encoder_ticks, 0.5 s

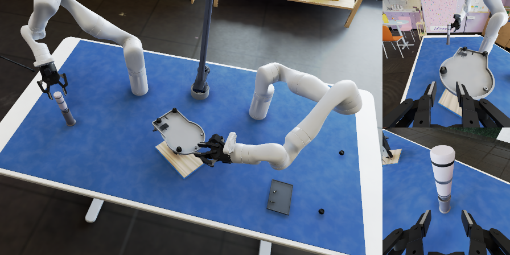R joints -64 44 27 101 -54 86 -21, 313 -647 147, 59 49 -64, 64 -77 0, 58. L joints -41 61 -66 93 -13 54 98, 507 115 241, -15 -89 -44, -99 15 3, 39. Camera 1166 220 1309, -57 -13 -81, -24 97 2
1314,2554,2350,3200,1438,3030,1806,58,1582,2748,1301,3105,1895,2666,3168,39

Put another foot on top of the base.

1314,2555,2349,3200,1438,3031,1807,58,1509,2657,1368,3030,1977,2830,3128,39
